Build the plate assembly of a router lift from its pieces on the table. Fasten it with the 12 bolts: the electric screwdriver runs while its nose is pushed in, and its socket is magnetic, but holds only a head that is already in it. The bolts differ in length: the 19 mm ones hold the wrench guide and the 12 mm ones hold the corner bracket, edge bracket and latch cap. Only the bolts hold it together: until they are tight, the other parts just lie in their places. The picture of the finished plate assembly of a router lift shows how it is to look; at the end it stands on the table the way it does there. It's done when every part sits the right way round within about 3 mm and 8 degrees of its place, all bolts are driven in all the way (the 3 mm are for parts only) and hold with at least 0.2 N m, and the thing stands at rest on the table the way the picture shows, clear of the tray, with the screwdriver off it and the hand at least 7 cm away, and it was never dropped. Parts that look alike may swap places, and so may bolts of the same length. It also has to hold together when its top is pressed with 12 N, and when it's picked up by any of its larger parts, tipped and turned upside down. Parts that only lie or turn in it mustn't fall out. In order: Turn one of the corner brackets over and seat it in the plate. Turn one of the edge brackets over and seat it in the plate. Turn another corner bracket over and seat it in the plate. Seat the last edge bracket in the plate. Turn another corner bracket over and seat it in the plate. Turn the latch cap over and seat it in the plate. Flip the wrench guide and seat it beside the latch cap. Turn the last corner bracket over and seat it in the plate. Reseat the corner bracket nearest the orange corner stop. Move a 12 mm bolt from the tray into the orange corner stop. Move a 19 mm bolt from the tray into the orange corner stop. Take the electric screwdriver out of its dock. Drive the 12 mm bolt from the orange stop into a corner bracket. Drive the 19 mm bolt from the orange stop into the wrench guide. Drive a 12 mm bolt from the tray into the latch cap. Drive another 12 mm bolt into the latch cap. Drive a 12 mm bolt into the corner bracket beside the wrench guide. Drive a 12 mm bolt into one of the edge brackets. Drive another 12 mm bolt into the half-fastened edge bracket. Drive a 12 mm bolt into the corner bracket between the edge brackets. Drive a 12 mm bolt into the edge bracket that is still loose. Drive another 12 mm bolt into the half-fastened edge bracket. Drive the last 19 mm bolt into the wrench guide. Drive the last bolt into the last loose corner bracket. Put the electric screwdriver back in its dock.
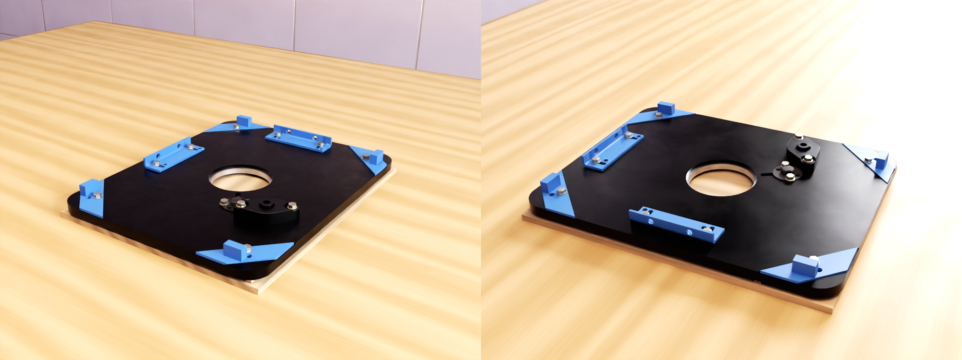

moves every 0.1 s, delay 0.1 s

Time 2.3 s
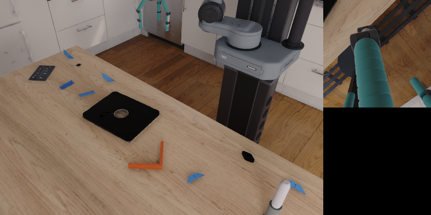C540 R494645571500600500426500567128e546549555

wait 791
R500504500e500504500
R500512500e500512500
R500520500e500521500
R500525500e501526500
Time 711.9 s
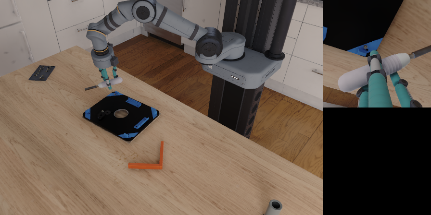C540 R437706543504598520415514449044e485605523

B500467501
B500458501
B500450501
B500444501
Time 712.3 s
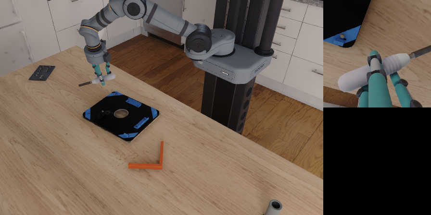C540 R426706553504598520415514449044e476605531

B500439501
B500435501
B500432501
B500432501
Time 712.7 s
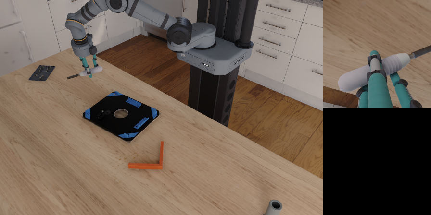C540 R403706573504598520415514449044e452606553

B500431501
B500433501
B500437501
B500442501
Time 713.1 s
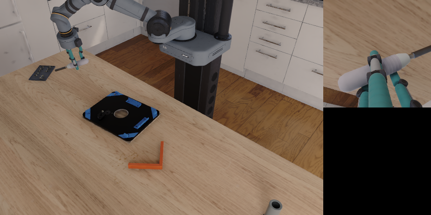C540 R382706592504598520415514449044e430606572

B500448501
B500455501
B499463500
B499472500
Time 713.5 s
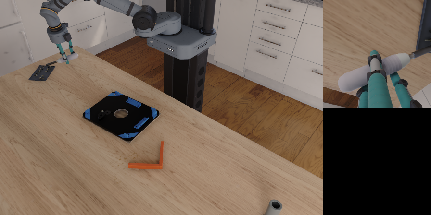C540 R367706605505598520415514449044e416606585

B500482500
B501492501
hold
hold
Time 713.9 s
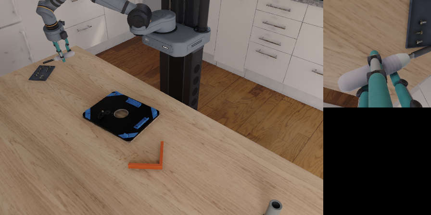C540 R363706608504598520416514448044e412606588

hold
hold
hold
hold
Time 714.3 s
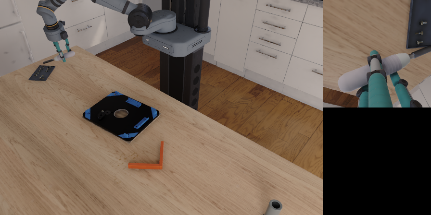C540 R364706608504598520415514448044e412606588

R500499500
hold
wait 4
R501502500
R501505501
